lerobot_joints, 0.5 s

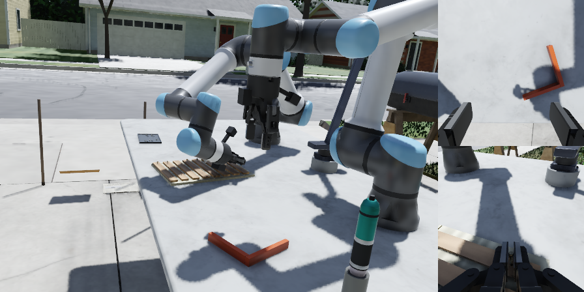R joints 37 53 65 51 83 3, 363 15 50, -80 -47 -39, -50 86 -1, 6. L joints -16 -11 117 106 90 -15, 480 399 231, 0 0 -100, -1 100 0, 85. Camera 846 1185 443, -31 -91 -26, -95 31 7
{"right_j1.pos": 37.4, "right_j2.pos": 53.1, "right_j3.pos": 64.9, "right_j4.pos": 51.2, "right_j5.pos": 83.3, "right_j6.pos": 3.2, "right_grip.pos": 7, "left_j1.pos": -15.7, "left_j2.pos": -10.6, "left_j3.pos": 116.9, "left_j4.pos": 106.4, "left_j5.pos": 90.0, "left_j6.pos": -15.3, "left_grip.pos": 100}

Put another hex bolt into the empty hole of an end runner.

{"right_j1.pos": 37.6, "right_j2.pos": 53.6, "right_j3.pos": 64.7, "right_j4.pos": 51.2, "right_j5.pos": 83.2, "right_j6.pos": 3.6, "right_grip.pos": 0, "left_j1.pos": -15.8, "left_j2.pos": -10.6, "left_j3.pos": 116.9, "left_j4.pos": 106.4, "left_j5.pos": 90.0, "left_j6.pos": -15.3, "left_grip.pos": 100}
